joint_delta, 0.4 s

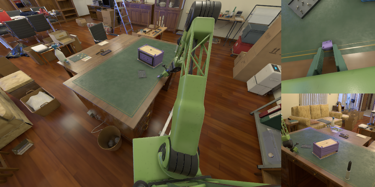R joints 18 49 111 78 36 34, 859 -110 11, 33 50 -80, 84 -54 0, 28. Torso joints 580. Base. Head -5 50. Camera 17 188 737, 64 -6 -77, -9 -100 0

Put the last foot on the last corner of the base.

R481478488383453602472 B500500500
